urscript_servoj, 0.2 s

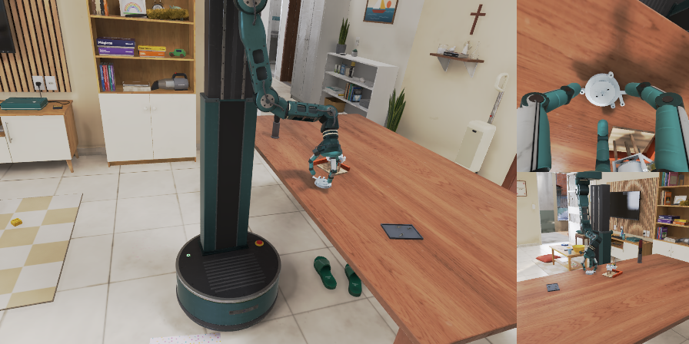R joints -78 8 77 -40 -83 -90, 217 326 48, -1 1 -100, -99 13 1, 76, tips 0 -47 153, 40 23 152, -40 23 152. Torso joints 794. Base. Camera 1243 -393 627, -83 34 -44, 34 94 8
servoj([-1.3673, 0.1396, 1.3497, -0.6925, -1.4561, -1.5657])
rq_move(123)
set_thumb([0.000, -0.047, 0.153])
set_index([0.040, 0.023, 0.152])
set_middle([-0.040, 0.023, 0.152])
set_torso([0.794])
set_base([0.000, 0.000, 0.0000])

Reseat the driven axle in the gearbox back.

servoj([-1.3583, 0.1180, 1.4601, -0.6443, -1.5228, -1.5210])
rq_move(160)
set_thumb([0.000, -0.035, 0.152])
set_index([0.031, 0.017, 0.152])
set_middle([-0.030, 0.017, 0.152])
set_base([0.000, 0.000, -0.0001])
